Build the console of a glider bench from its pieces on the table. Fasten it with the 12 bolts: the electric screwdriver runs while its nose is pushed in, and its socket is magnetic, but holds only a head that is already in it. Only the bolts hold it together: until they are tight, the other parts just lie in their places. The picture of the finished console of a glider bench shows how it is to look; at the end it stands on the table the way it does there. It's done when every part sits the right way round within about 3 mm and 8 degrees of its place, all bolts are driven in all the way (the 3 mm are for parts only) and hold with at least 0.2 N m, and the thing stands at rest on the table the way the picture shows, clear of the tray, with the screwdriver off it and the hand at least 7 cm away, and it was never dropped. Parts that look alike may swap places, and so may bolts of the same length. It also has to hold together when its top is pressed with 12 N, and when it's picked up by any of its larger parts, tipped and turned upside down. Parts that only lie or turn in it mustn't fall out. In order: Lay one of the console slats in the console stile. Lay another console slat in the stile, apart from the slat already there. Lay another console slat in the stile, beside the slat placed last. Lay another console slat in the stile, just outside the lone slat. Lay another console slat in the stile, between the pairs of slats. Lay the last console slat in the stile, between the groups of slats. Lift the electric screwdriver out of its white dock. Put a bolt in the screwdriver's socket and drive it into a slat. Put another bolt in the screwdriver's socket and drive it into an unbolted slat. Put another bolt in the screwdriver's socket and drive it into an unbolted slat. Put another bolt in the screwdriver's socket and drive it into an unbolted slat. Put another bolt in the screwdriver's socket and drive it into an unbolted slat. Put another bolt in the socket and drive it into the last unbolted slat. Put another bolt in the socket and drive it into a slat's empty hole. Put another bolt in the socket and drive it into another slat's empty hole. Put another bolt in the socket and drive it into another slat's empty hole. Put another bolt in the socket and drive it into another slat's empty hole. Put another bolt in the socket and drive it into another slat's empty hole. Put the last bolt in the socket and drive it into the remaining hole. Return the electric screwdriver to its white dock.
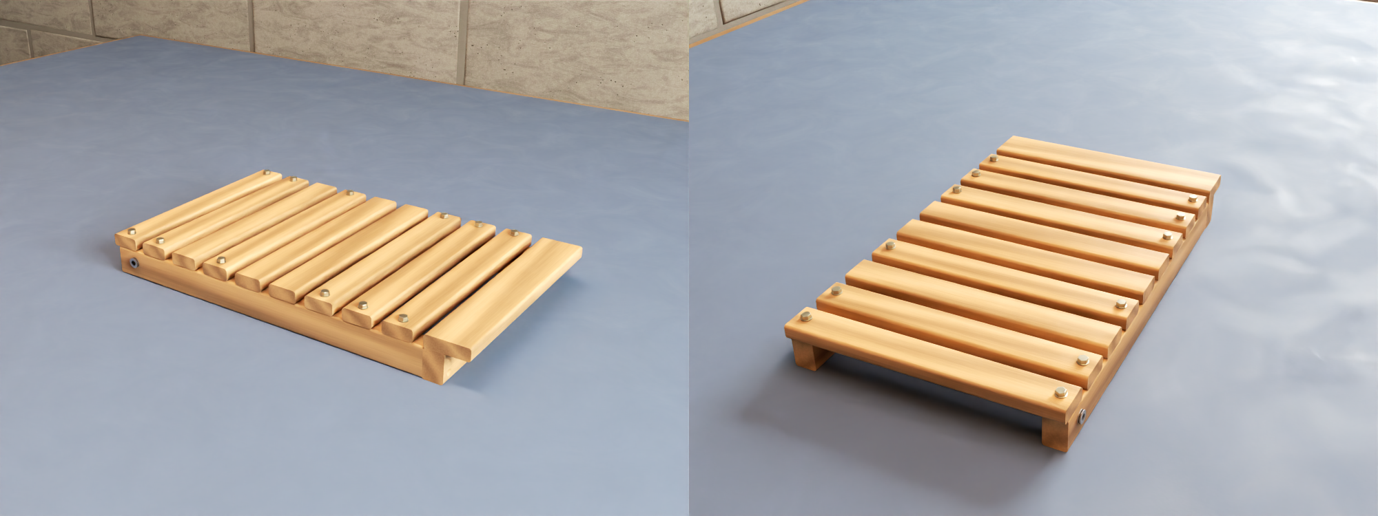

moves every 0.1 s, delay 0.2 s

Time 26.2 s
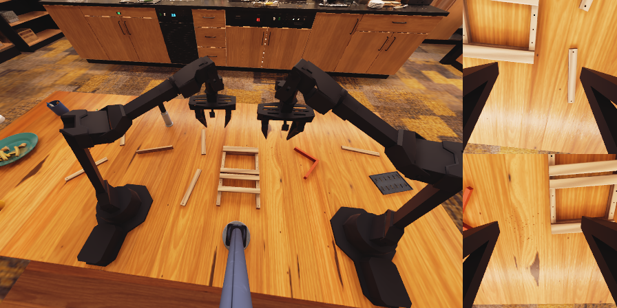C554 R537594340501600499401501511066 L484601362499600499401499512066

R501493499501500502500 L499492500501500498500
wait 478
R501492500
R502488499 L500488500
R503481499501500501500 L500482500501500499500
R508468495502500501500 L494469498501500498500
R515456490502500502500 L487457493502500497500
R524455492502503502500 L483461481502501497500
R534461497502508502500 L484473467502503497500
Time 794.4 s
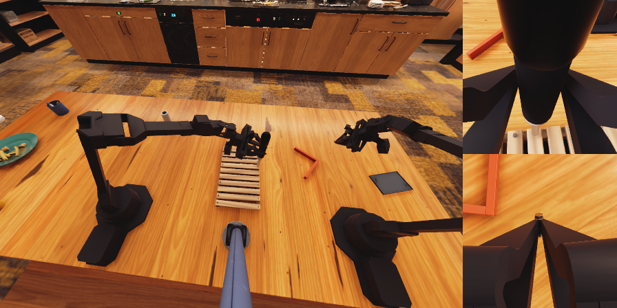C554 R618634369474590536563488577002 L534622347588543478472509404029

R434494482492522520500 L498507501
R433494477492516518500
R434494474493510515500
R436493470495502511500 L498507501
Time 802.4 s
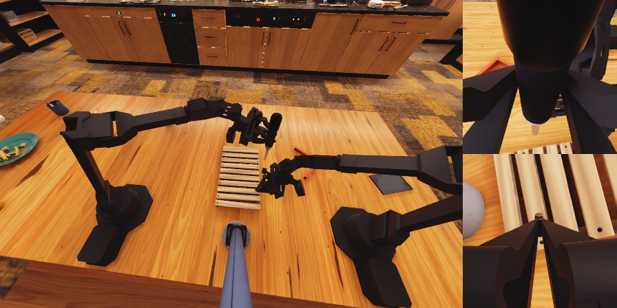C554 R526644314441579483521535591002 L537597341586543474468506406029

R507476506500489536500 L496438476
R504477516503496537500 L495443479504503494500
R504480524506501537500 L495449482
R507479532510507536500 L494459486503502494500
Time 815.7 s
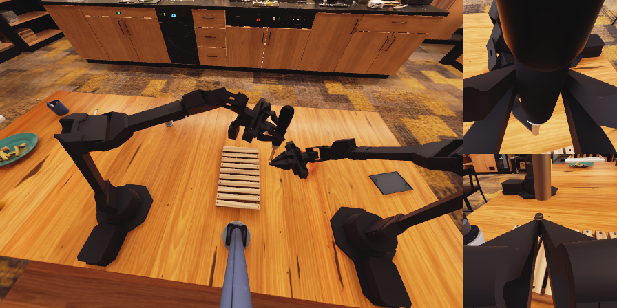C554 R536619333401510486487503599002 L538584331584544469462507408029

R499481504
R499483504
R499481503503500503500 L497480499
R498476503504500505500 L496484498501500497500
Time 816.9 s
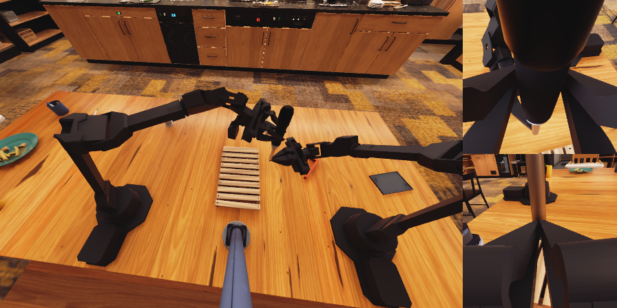C554 R535614334401508486486502599000 L538584332584545469462507408029

R498477501504501505500 L498491498501500498500
R498487500503501503500 L499487499501500497500
R498490500502501502500 L499486499
hold
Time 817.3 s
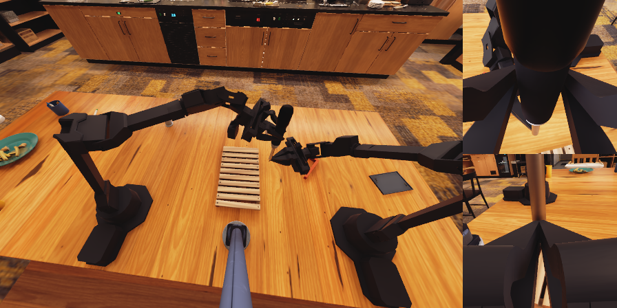C554 R535614334401508486486503599000 L538584332584544469462506408029

R499489499502500503500
hold
hold
hold
hold
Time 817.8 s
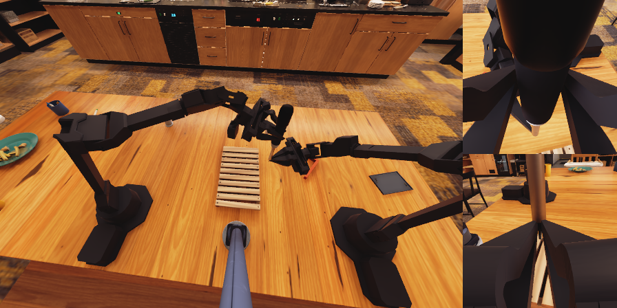C554 R535615334401508486486502599002 L538583332584545469463506407029

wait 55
R499489500502500503515
R499489500502500503512
hold
R499489500 L499486496501500497500
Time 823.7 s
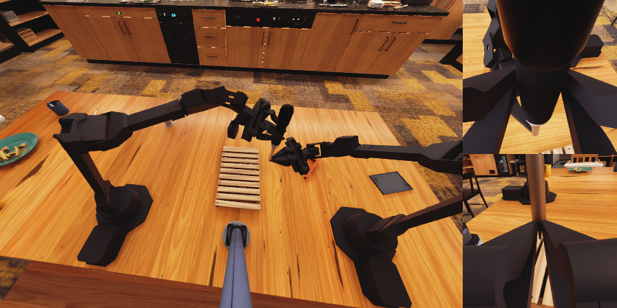C554 R535614334401508486486502599003 L538583332584545469462506408029

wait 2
R500489500 L499485496
R508491501502500502500 L500477496
R517492502 L500469496500500496500
R531492505502500501500 L497470490500501494500
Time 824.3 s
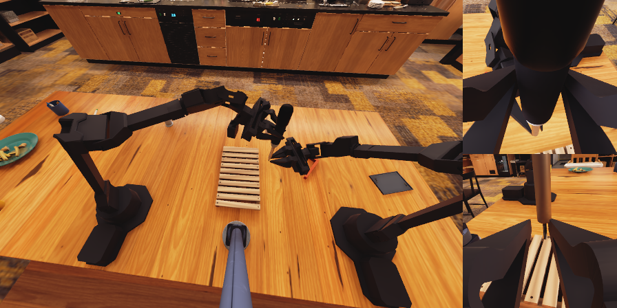C554 R535614334401508486486502599014 L538583332584545469463507408029

R541493508502501500500 L494479485500503493500
R549495517502502495500 L492498479500504493500
R553499527501504490500 L490512475500504493500
R557503534500507485500 L487521474
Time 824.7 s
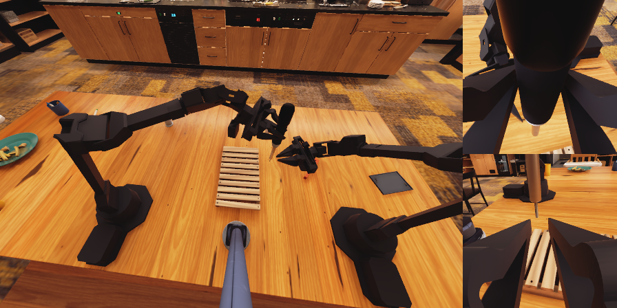C554 R544614336401509487487502599014 L538583331584544468461507408029

R560504538500509481500 L485526476
R562504537500511479500 L485526483499499495500
R563504535499512478500 L487522490499498496500
R565503530499513478500 L491519498499498497500
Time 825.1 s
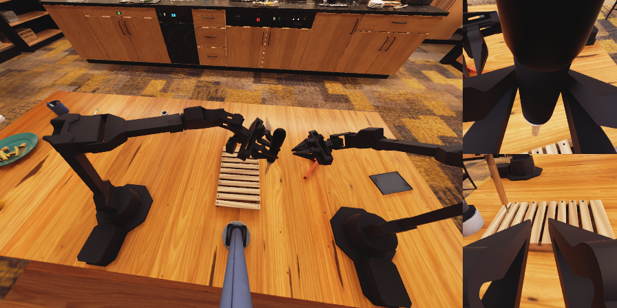C554 R562618346403525493495509600014 L535599324583544465457508410029

R567502526498514479500 L496517504499498498500
R570503523498515479500 L499511506
R571504520497516479500 L500508507
R573503518496517479500 L500503506
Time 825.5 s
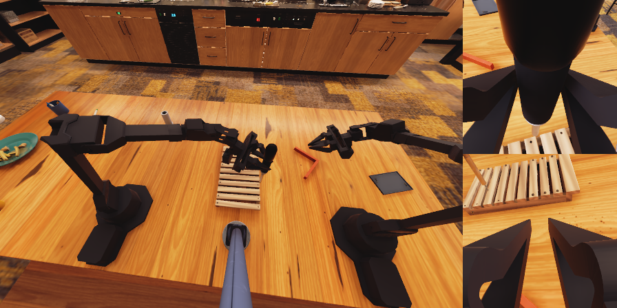C554 R582622355412547504512514598014 L532610322583544465458508410029

R574501515496518479500 L501498505499498498500
R575500512495519480500 L502495503
R575501509495519480500
R574504506494519481500
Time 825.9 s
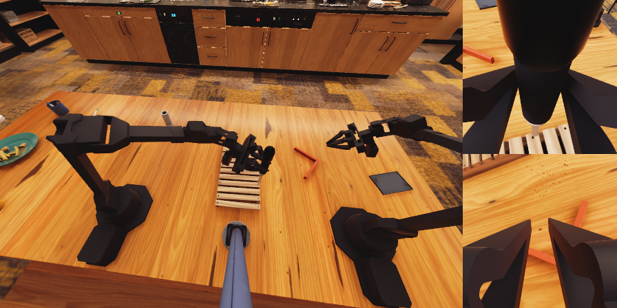C554 R605625360426566514534518592014 L532615323583544465458507409029

R574507502493519482500
R574509498492520483500 L501485501500499497500
R575510494491520484503 L501480500501500496500
R575509491490521484500 L501479500
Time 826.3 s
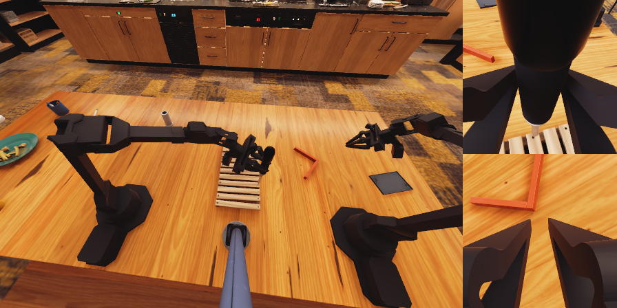C554 R628629361444580521556518581014 L532615324583544465459507409029

R574507489490520484500 L501478500501500495500
R574506484490520485500 L501478500
R573506480490520485500
R572507476490520486500
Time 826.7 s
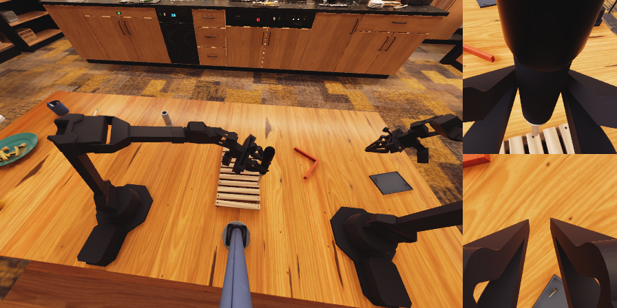C554 R651633357463590520575517564017 L532615324583544465459507409029

R571508474490521486500
R570508471490520486500
R569508467490520487500
R566510464490519487500
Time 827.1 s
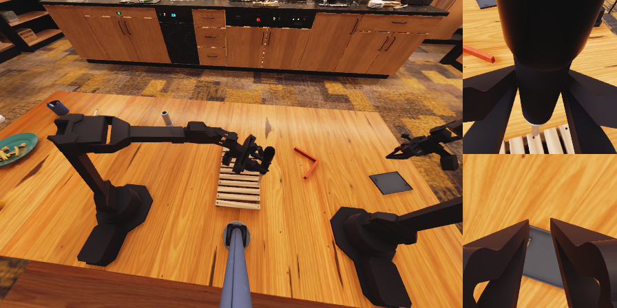C554 R672637348479597515590512543017 L532615324583544465459507409029

R561514462490518488500
R548524467492514490500
R533534474495509493500
R519538483497505496500
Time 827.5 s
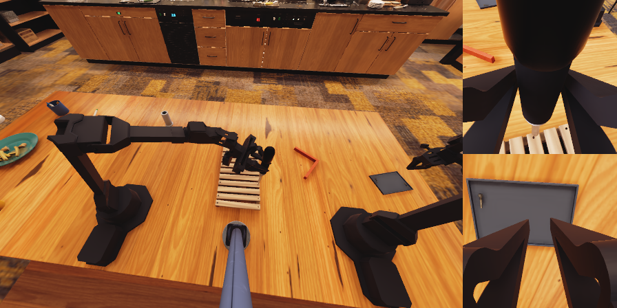C554 R691642336493600505598505521017 L532615324583544465459507409029

R508537488
R504528493
R502520495
R502513496
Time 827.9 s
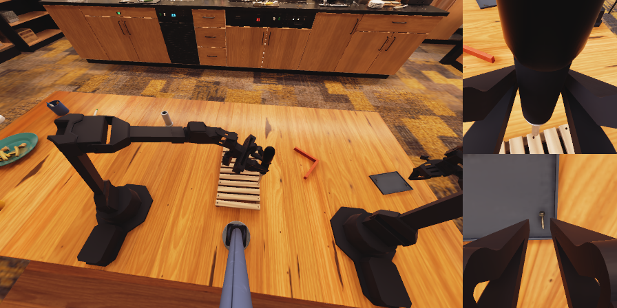C554 R697653330498600502599502515017 L532615324583544465459507409029

R502508497
R502505498
hold
R502501499
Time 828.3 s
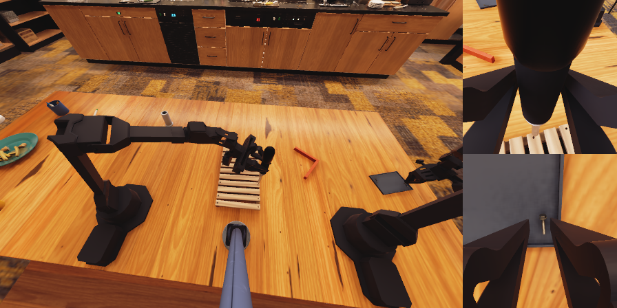C554 R697658329498600502599502515017 L532615324583544465459507409029

hold
R503496500501500499500
R504493501501500498500
hold
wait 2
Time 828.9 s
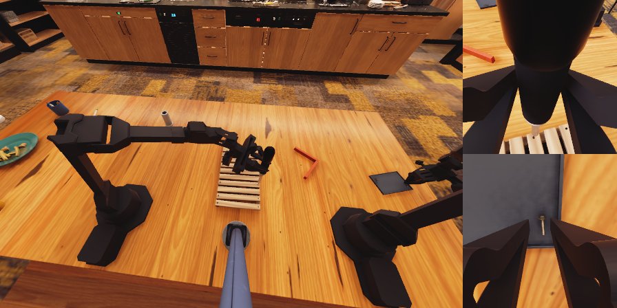C554 R698659329498600502599502515017 L532615324583544465459507409029

R503492502502500498500
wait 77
R504493502
hold
hold
hold
hold
hold
hold
R504493502501500498491
R503496501 L501486501500499497500
R502501499500500499500 L501495502499499498500
R502504498 L500500502
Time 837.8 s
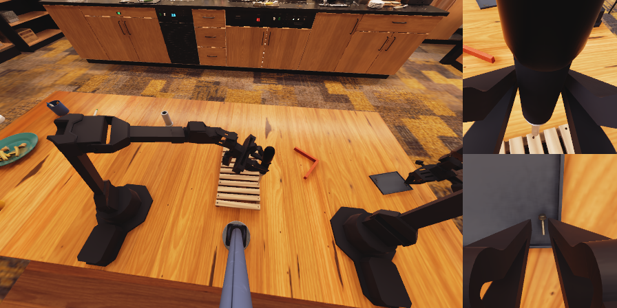C554 R698659329498600502599502515009 L532615324583544465459507409029

R502506497 L500502503
R502506497500499500500 L500501503499499498500
R503504498 L501498504
R503503499 L501496503
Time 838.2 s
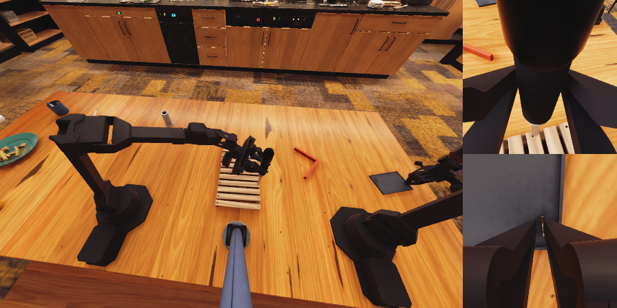C554 R698660329498600502599502515005 L532617324583544465458507409029

R502504498 L502495502
R502504498 L502494501
R502502499 L502495501
L502496501
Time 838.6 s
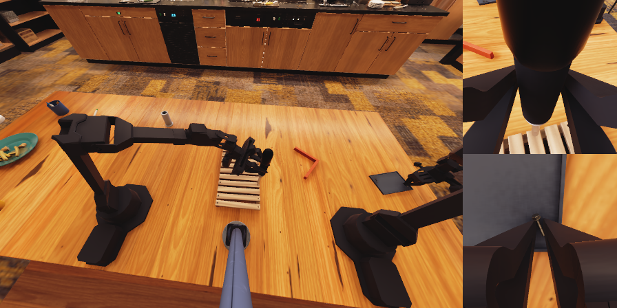C554 R698661328498600501599502517006 L532618324583543465459506409029

L501497501
hold
R502499500500500499494
R503497501501500499500 L502487500500499497500
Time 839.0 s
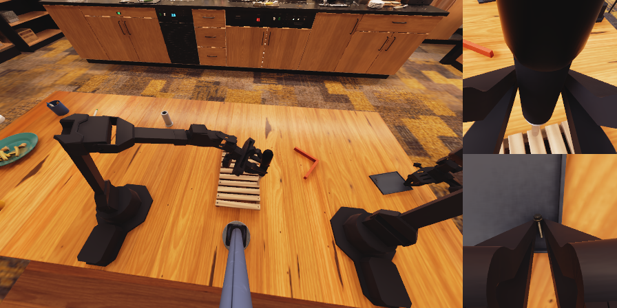C554 R698662328498600501599502517005 L532620324583543465459506409029

R503494502501500498500 L502482500500499496500
R504493502 L502480500500499495500
hold
hold
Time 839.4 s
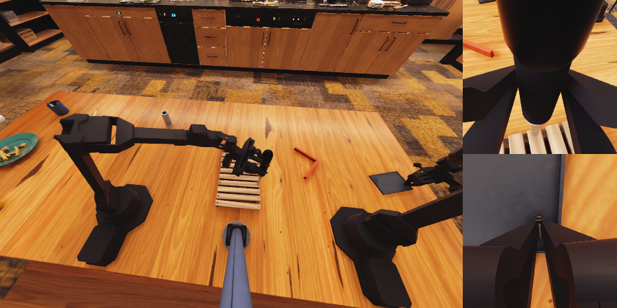C554 R698662328498600501599502517002 L532620324583543465459506409029

L501481500
R504486503502500497500 L501481500501500496500
R505477504
R505467505
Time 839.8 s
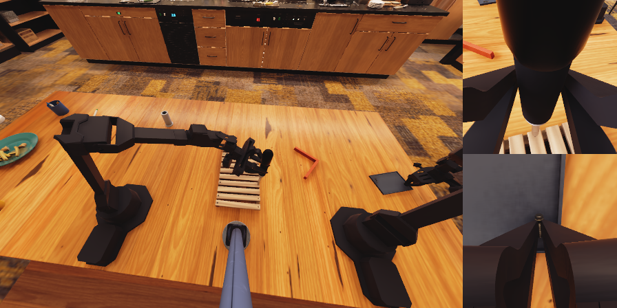C554 R698662328498600501599502517002 L532620324584543465459507409029

R505458505503499496500
R505458504
R504462503
R503472503502500497500
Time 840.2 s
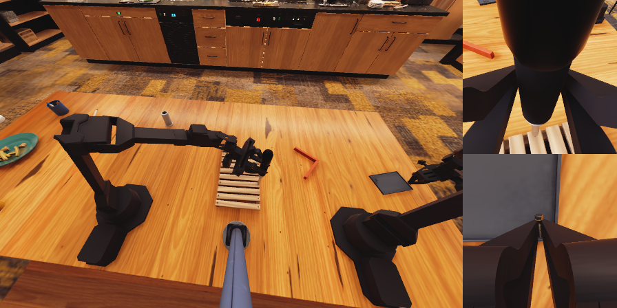C554 R698656328498600502599502517002 L532620324584543465459507409029

R503483502501500498500
R503490502
hold
hold
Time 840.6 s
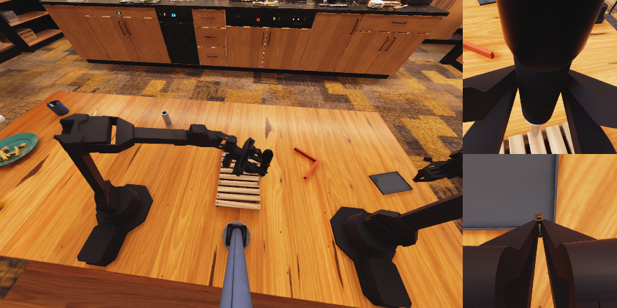C554 R698651328498600502598502517002 L532620324584543465459507409029

hold
hold
hold
hold
hold
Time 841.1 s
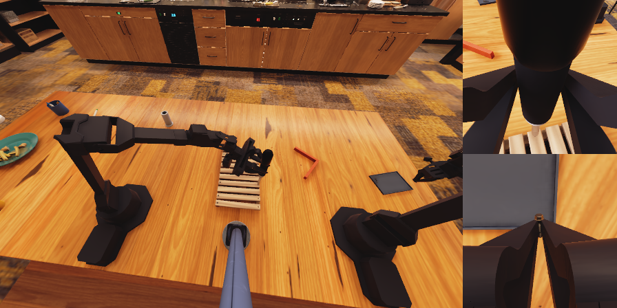C554 R698651328498600501598502517002 L532620324584543465459507409029

hold
hold
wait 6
R504489503 L501482500
R504480504502500497500 L501488500500500497500
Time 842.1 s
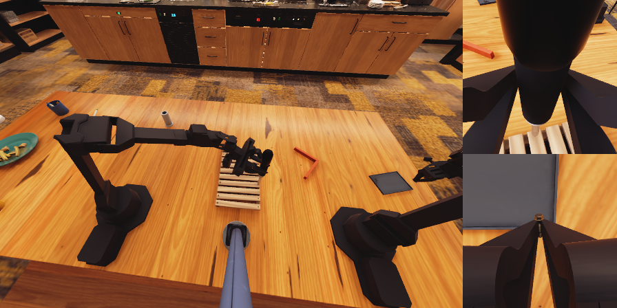C554 R698651328498600501598502517002 L532620324584543465459507409029

R505468504 L501493500500499498500
R505454504503500496500 L501495500
R503445506503499496500 L500495500
R497444515504497497500 L501494499
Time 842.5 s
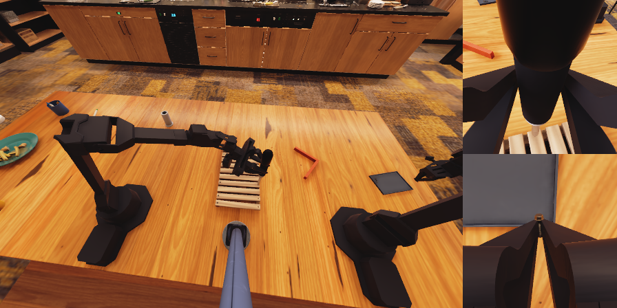C554 R698648328497600501598502517002 L532620324584543465459507409029

R490449528505494498500 L501493499499500498500
R481465543506490499500 L501494499
R473480554506486499500 L500497499500500499500
R466489561507484499500 L500500498
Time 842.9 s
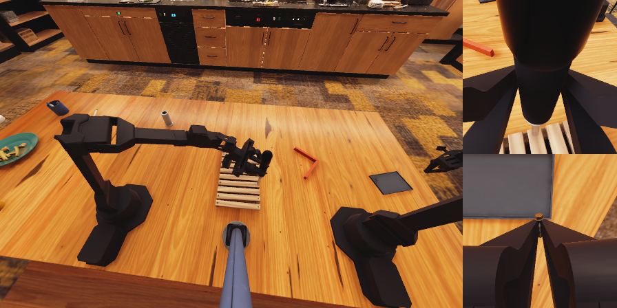C554 R696635332497600503598502521002 L532621324584543466459507409029

R461493563507484500500 L499502498501500500500
R458496561507484501500 L498505498501500501500
R456496557507485501500 L498507498
R453496554507485501500 L498507499
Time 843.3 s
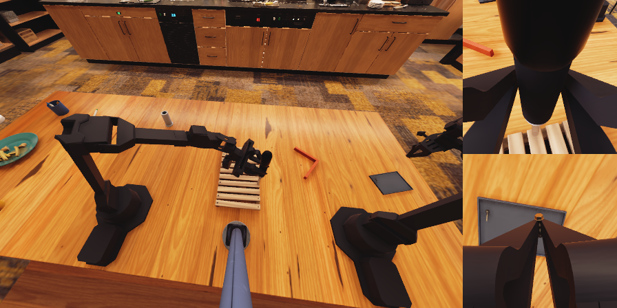C554 R685633350495600508593501537002 L532621324584543466459507409029

R450496553507485501500 L498506500500500502500
R446496550507485501500
R442496547506485502500
R440497542506486502500
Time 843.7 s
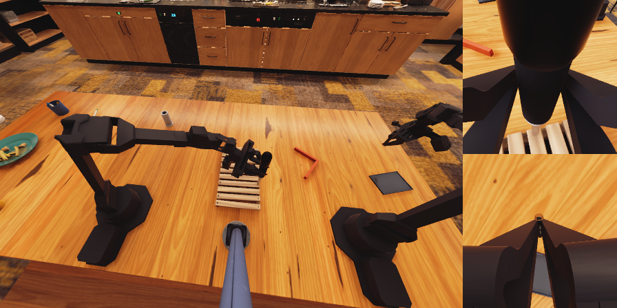C554 R670633366491599512585501553002 L532622324584543466459508409029

R439498538506486502500
R439497535507486502500
R437497532507486503500 L499505502
R435498530506486503500 L498506502
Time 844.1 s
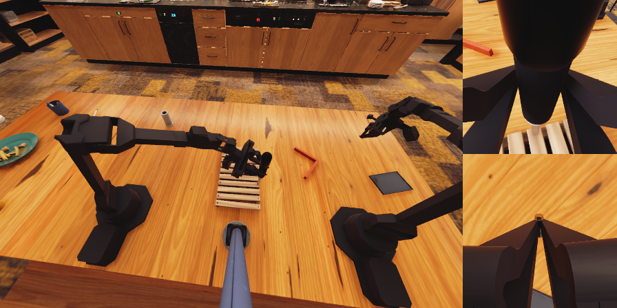C554 R650634378486598514575501566002 L532622324584543466458508409029

R431499526505486504500
R429499522505487504500
R428497518505487504500
R428496514505487504500
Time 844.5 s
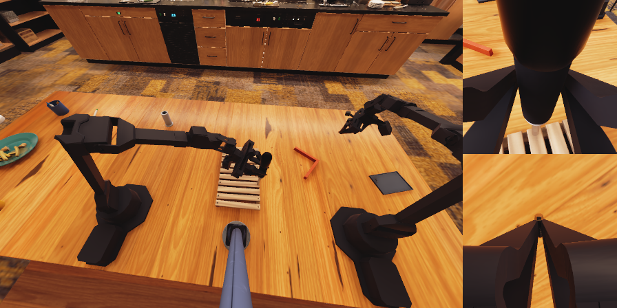C554 R630636386480597516564501577002 L532622324583543466458508409029

R428496511505487504500
R428497508505487505500
R428498506505487505500
R429498503504488505500 L498506502
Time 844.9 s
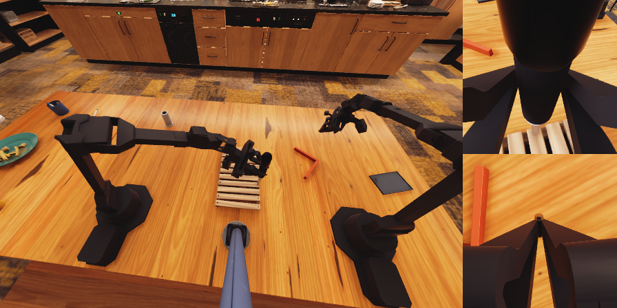C554 R607637389474595515552501585002 L532622324583543466458508409029

R429497499504488505500
R428496495504488505500 L498507502
R428497492504488505500
R429498489503488505500
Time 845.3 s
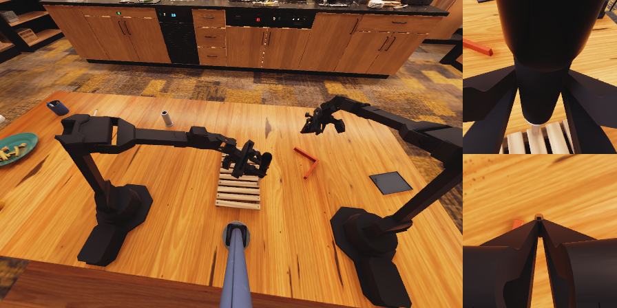C554 R585638388467594513539501592002 L532622324583543466458508410029

R430498486503488505500
R431498482502488506500
R432497478502488506500
R433496474502488506500 L498507502
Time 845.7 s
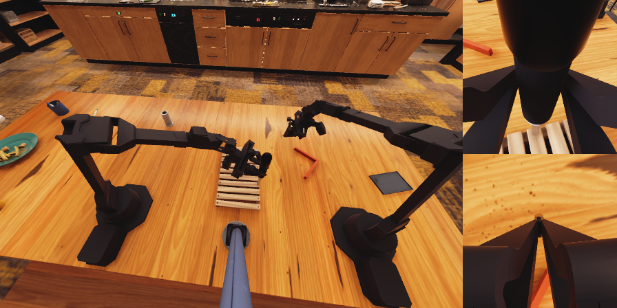C554 R563640383462592509526502596002 L532622324583543466458508410029

R434496471502488506500
R435496467502488506500
R437497465502489506500 L498507502
R442499465501490505500
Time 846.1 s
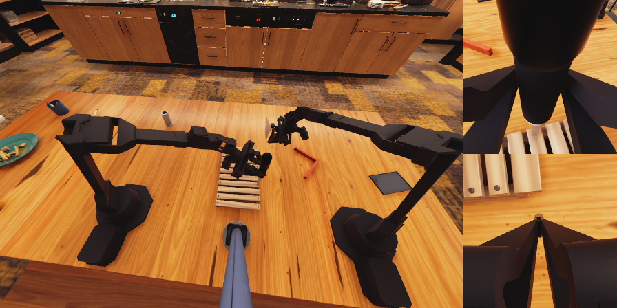C554 R543641374457590503513503599002 L532622324583543466458508409029

R450503468501491504500
R467511475
R483516484501497502500
R495518491
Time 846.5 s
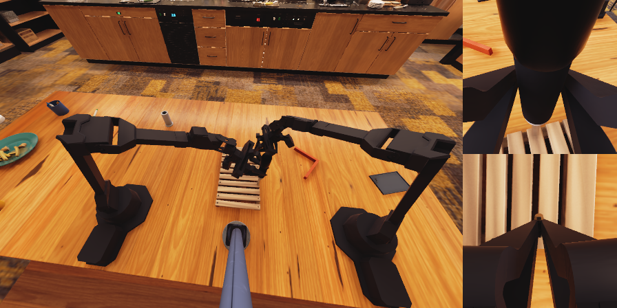C554 R526644361454589497501504600002 L532623324583543466458508409029

R500516495500501501500 L498507502
R500510496
R499505497
R498502498 L498507502
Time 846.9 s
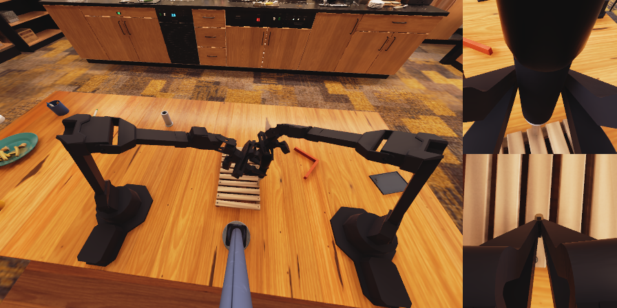C554 R524650358453588497500503600002 L532623324583543466458508409029

R498500499
R498499499
R498499499
R498499499
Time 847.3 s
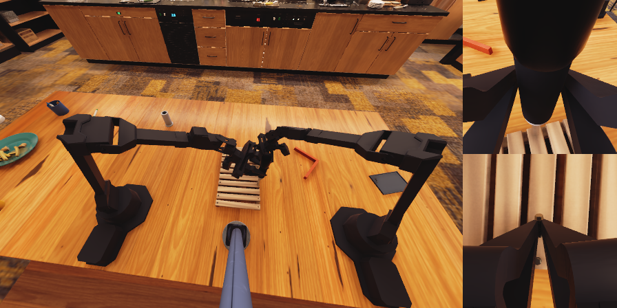C554 R524652357453588497500503600002 L532623324583543466459508409029

R497499499 L498507502
R497499499
hold
R498499499
